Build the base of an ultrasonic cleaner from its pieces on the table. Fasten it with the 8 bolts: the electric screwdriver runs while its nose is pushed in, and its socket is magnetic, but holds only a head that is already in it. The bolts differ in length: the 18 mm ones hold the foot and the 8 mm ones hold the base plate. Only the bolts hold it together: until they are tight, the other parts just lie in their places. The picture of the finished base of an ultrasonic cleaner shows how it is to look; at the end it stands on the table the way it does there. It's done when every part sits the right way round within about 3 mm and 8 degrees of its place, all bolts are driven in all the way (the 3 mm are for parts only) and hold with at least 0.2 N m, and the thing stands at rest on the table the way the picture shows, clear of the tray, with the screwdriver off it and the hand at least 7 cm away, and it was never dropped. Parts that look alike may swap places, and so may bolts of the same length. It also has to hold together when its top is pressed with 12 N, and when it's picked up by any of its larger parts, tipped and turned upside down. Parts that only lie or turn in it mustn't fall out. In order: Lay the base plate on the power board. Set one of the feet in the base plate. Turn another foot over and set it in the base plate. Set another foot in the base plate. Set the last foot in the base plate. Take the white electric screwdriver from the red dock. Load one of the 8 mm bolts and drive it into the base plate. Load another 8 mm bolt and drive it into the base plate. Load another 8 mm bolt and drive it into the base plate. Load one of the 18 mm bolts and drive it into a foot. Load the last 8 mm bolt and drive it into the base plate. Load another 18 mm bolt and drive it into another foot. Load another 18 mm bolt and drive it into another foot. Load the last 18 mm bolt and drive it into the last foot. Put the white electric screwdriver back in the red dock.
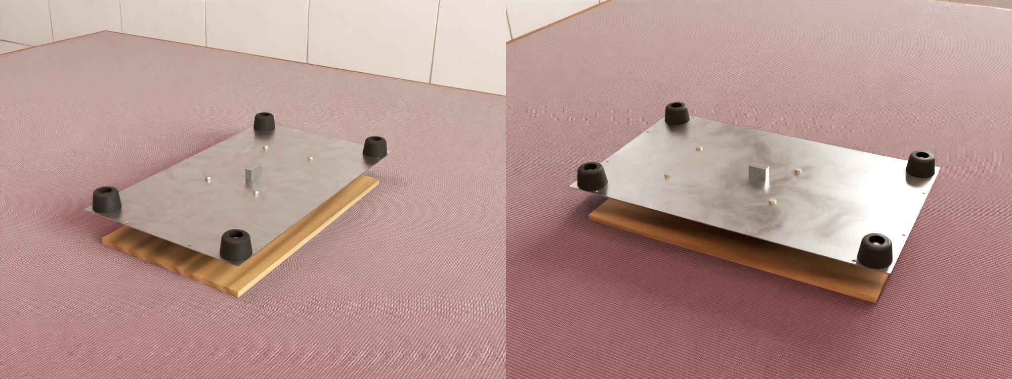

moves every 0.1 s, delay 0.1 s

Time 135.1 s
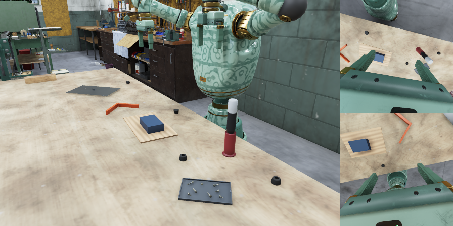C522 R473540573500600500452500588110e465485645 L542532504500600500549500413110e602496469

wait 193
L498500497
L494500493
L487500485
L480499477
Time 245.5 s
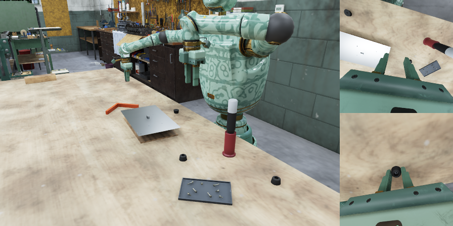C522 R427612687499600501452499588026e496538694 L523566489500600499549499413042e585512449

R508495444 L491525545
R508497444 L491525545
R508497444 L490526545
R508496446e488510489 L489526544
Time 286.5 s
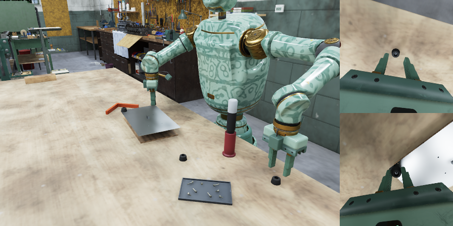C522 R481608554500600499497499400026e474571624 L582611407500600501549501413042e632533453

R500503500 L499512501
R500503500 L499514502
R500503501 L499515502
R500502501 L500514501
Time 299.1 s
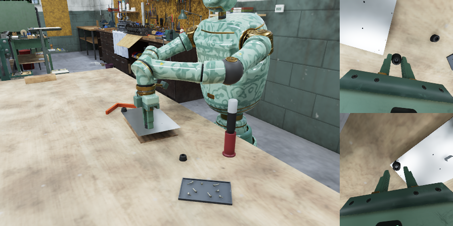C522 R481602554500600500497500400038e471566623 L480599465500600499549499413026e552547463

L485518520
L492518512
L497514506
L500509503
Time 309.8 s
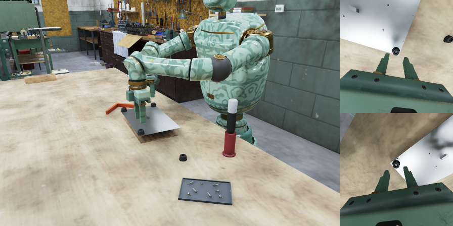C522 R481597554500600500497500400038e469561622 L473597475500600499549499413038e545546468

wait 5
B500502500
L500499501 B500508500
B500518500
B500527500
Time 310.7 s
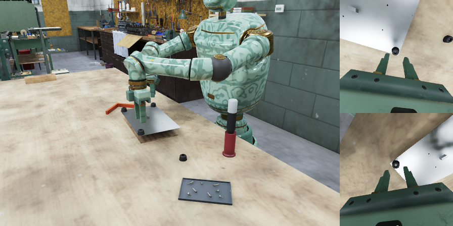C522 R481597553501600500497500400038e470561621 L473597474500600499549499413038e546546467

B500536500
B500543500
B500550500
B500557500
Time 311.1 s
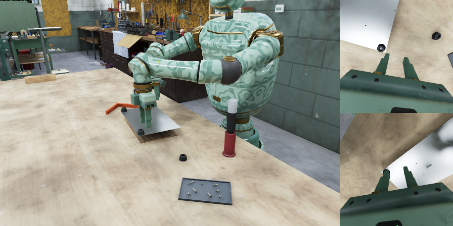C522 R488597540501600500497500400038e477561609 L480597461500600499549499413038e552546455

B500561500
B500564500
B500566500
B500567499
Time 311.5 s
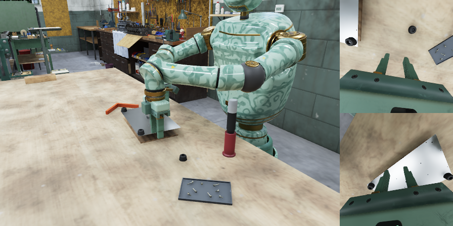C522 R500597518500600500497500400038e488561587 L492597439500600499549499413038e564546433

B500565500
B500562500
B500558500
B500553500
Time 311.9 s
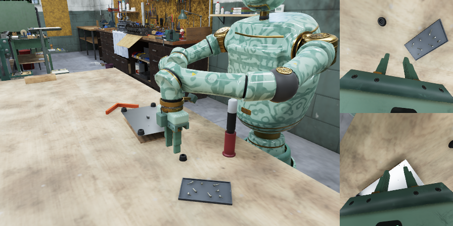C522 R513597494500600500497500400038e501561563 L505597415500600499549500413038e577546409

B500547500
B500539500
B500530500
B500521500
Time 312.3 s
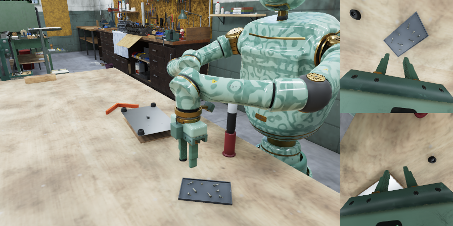C522 R523597476500600500497500400038e511561545 L515597397500600499549500413038e587546391

B500512500
hold
hold
hold
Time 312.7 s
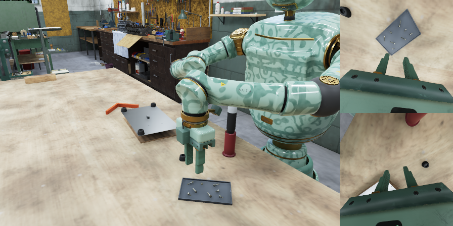C522 R525597471500600500497500400038e514561540 L517597392500600499549500413038e589546386

hold
hold
hold
hold
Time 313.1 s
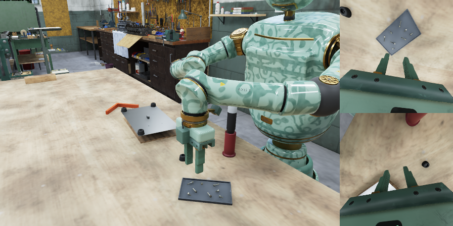C522 R525597471500600500497500400038e514561540 L517597392500600499549499413038e589546386

hold
hold
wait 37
R500500499500503500504
R499501497500508500500
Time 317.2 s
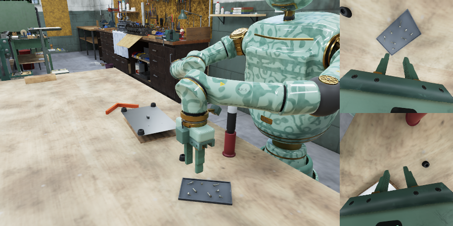C522 R525597471500600500497500400038e514561540 L517597392500600499549499413038e589546386

R498501493500517500500
R497502489500527500500
R495503485500537500500e499493489
R493503482500546500500
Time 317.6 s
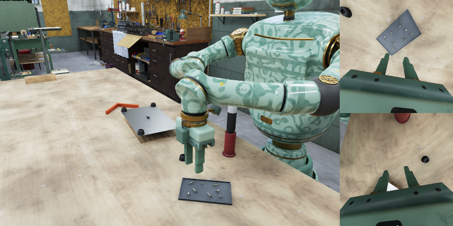C522 R524598469501600500473500404042e513559538 L517597392500600499549499413038e589546386

R493503481500550500500
R492503480499552500500e500491485
R492503480499552500500
R492504480499552500500
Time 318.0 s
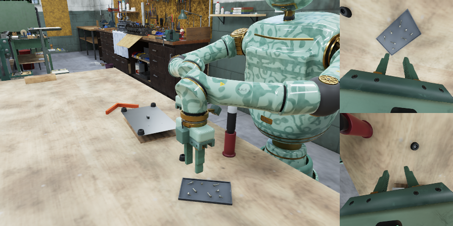C522 R521600460501600500417500444042e513555531 L517597392500600499549499413038e589546386

R492504480500552500500e503492483
R492504480500552500500
R492504480499552500500
R493504480499551501500
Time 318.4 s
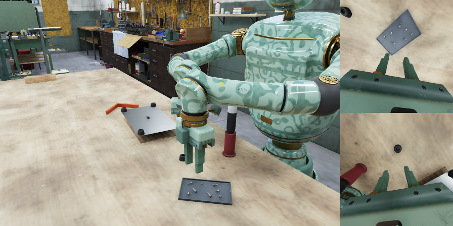C522 R517602452501600500401501517042e514551524 L517597392500600499549499413038e589546386

R494505481500548500500
R495508484500542500500
R496512488499532500500
R497514492499521501500
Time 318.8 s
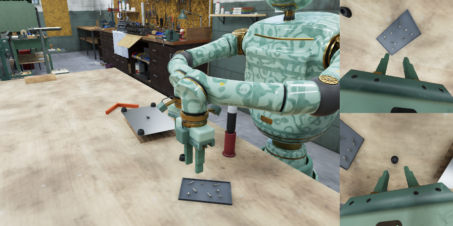C522 R514604444500600500435500576042e516548516 L517597392500600499549499413038e589546386

R499514495500512500500
R500510498500505500500
R500506500
hold
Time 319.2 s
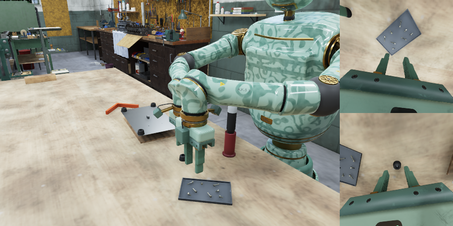C522 R513610441500600500453500588042e518550513 L517597392500600499549499413038e589546386

hold
hold
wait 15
R500500500
R500502500
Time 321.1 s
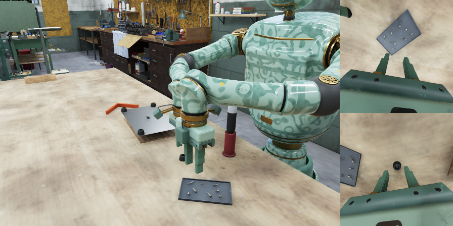C522 R513611441500600500452500588042e518551514 L517597392500600499549499413038e589546386

R501505501
R501510501
R500513501
R500514501
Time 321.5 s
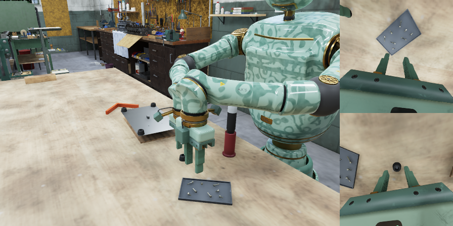C522 R513614441500600500452500588042e518552514 L517597392500600499549499413038e589546386

R501514502
R500512502
R500510501
R500506500
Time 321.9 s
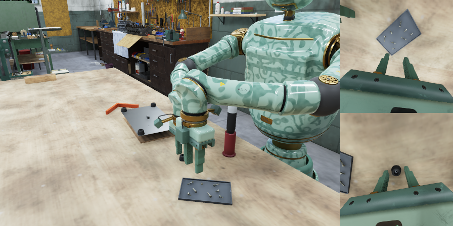C522 R513619442500600500452500588042e519555514 L517597392500600499549499413038e589546386

hold
R500500500
R500500501500500500479
hold
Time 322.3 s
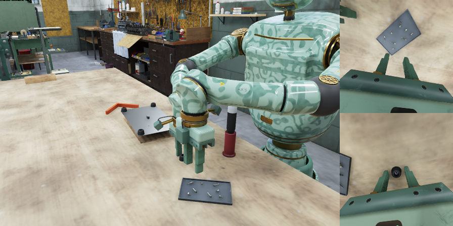C522 R513621442500600500452500588042e520556514 L517597392500600499549499413038e589546386

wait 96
R501499500
R501496500
R500491501
R499486506499499500500
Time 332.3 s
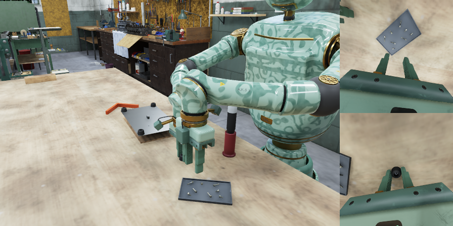C522 R513620442500600500452500588026e520556514 L517597392500600499549499413038e589546386

R499482512500497500500
R498481521500494500500
R497481530500491500500
R497483538500488500500
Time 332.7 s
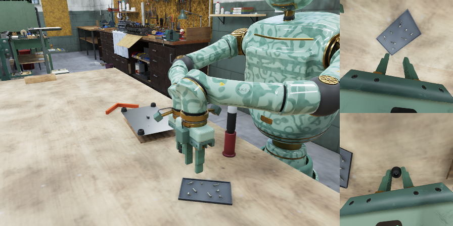C522 R512614447500600499448501586026e516553519 L517597392500600499549499413038e589546386

R496485544501486500500e488497542
R495487547501485499500
R494488549501484499500
R494488548501485500500
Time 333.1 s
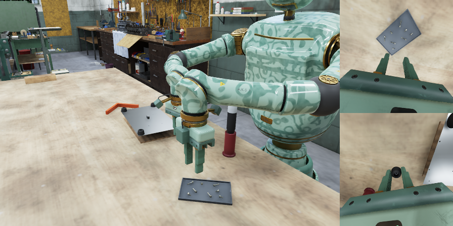C522 R510607464500600498433501574026e511551537 L517597392500600499549499413038e589546386

R496489547501485500500
R497494541501487500500
R498500534501490499500
R499506524501493499500
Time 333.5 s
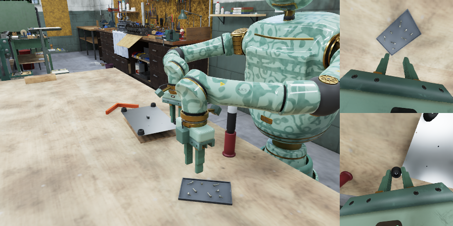C522 R509603483499600498419500559026e510549556 L517597392500600499549499413038e589546386

R499509515501495500500
R499510507
R500508503
R500505501
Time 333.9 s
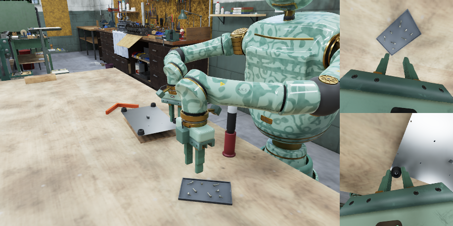C522 R508607490500600499415500552026e512551562 L517597392500600499549499413038e589546386

R501503500
hold
hold
R500499500
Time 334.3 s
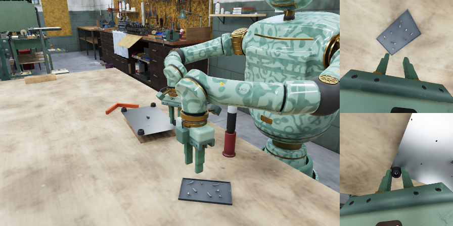C522 R508608490500600500415500553026e512552562 L517597392500600499549499413038e589546386

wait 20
R500501501
R500502501
R501502500
R501502500
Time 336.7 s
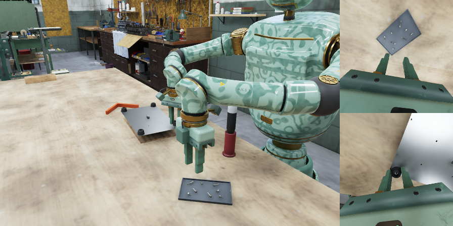C522 R508609490500600500415500553026e512552563 L517597392500600499549499413038e589546386

R501503500
hold
R501501500
hold
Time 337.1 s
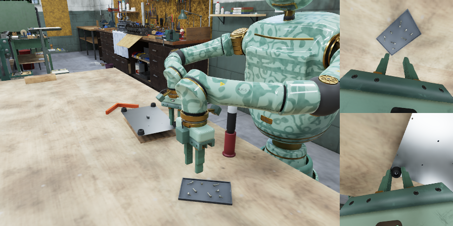C522 R508610490500600500415500553026e512553562 L517597392500600499549499413038e589546386

hold
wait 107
R501500500500500500515 L502501501500501500474
R501500500500500500512 L506504502500505500500
L512509503500510500500
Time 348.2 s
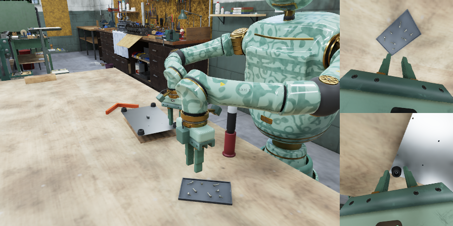C522 R508610490500600500415500553041e512553562 L518597393500600499547499412015e589546386

L519515505500516500500
L525521507500520500500
R501498501 L527525508500522500500
R500495500 L524526507501520500500
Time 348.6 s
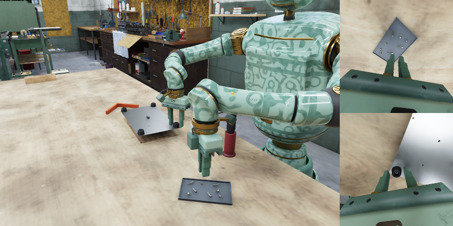C522 R508610490500600500415500553038e512553562 L526604395499600499525499403012e596551382

R500490500 L518523505501515499500
R501484499 L511519503500509500500
R504478497499502501500 L505514502500504500500
R509472492499503501517 L502509500
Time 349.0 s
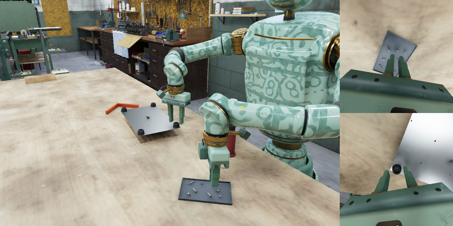C522 R509605490500600499415500553038e511550562 L533614397499600500505500400012e603557379

R515467487499505502500 L501504500
R520465482498506503500 L501502499
R525465479498508503500
R528467477498509503500e496477473
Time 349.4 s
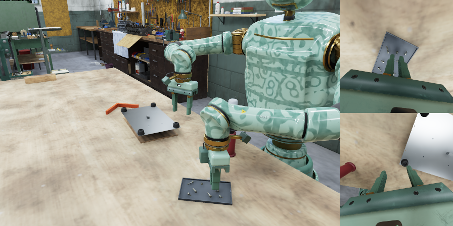C522 R515592483496600497419498559055e509542558 L533616396500600500505500400012e603559380

R530467474497509503500
R530468473497509504500
R531468472497510504500
R532469472496510503500
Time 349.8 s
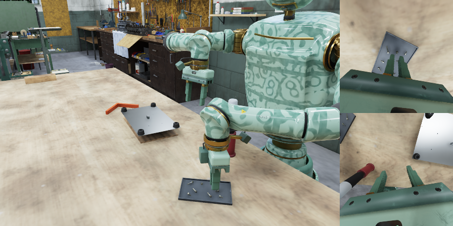C522 R527578472490599495429496570055e508531545 L533616396500600500505500400012e603559380

R532470472496510503500
R532471473496510503500e513469463 L500499501
R532472473495510503500
R531476473495510503500
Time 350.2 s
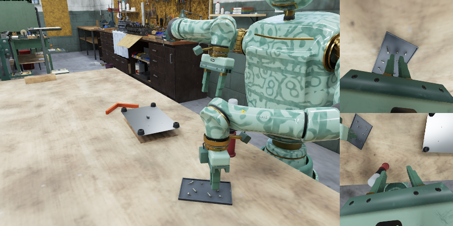C522 R540566460483598491440497580055e512516529 L533616396500600500505500400012e603559380

R529482475496509503500
R526489479496508502500
R518497485497505502500
R511502491498503501500e507500487
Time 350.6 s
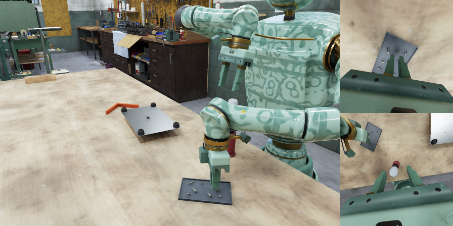C522 R552559450478597488451499587055e520505516 L533616396500600500505500400012e603559380

R506505496
R503505499
hold
hold
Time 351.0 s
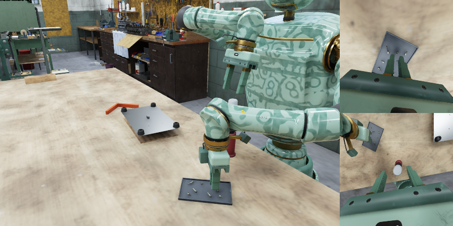C522 R554561448477597488453500588055e522505512 L533616396500600500505500400012e603559379

hold
R500500500
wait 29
R501500500
R501504501 L500501500
R501509501 L500502500500499500500
